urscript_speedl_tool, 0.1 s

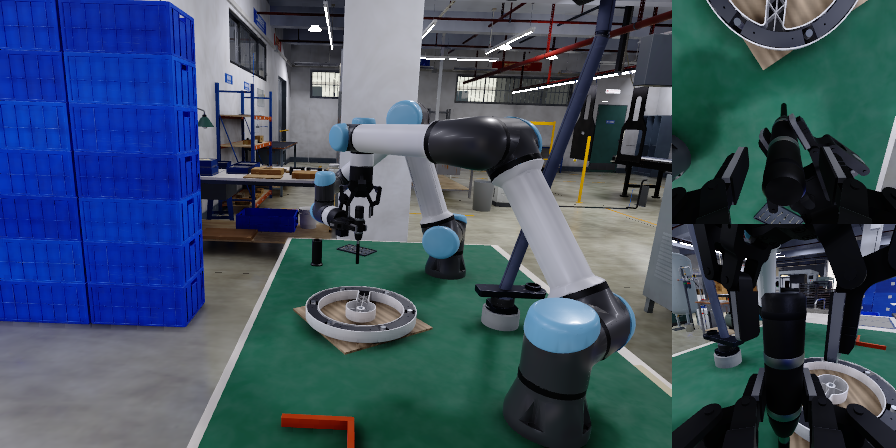R 82 338 1406, 48 0 -87, -87 0 -48, 29. L 86 282 1398, 0 100 1, -100 0 1, 62. Camera 542, 1 23 97, 100 -3 0

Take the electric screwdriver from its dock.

speedl(in_tool([0.000, 0.000, 0.000, 0.00, 0.00, 0.00]), a=5) # right
rq_move(254) # right
speedl(in_tool([-0.001, 0.001, 0.004, 0.00, 0.00, 0.00]), a=5) # left
rq_move(190) # left
